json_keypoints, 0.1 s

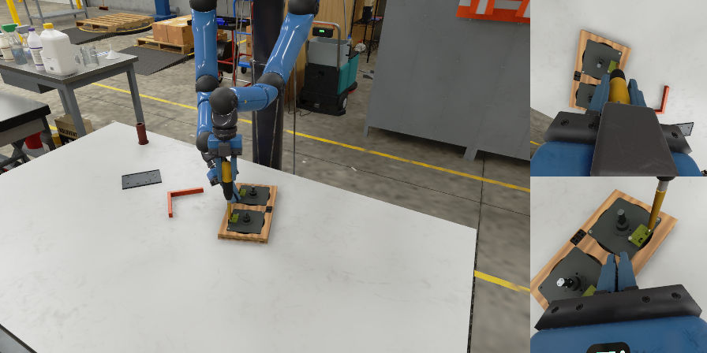R 629 168 57, 38 64 -67, 86 -51 0, 8. L 718 191 213, 14 6 -99, 38 -92 0, 31. Base. Camera 1494 615 791, -78 -30 -55, -37 93 1
{"right": {"points": [584.0, 90.9, 137.2, 617.4, 174.9, 57.0, 641.1, 161.0, 57.1]}, "left": {"points": [701.1, 184.1, 331.1, 727.8, 167.9, 212.5, 708.3, 214.7, 212.6]}, "base": [0.0, 0.0, 0.000]}

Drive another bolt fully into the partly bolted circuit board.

{"right": {"points": [584.3, 91.0, 136.9, 617.1, 175.3, 56.7, 641.9, 160.7, 56.8]}, "left": {"points": [701.5, 184.1, 333.6, 722.3, 182.1, 215.1, 714.6, 200.6, 215.1]}, "base": [0.0, -0.1, 0.000]}
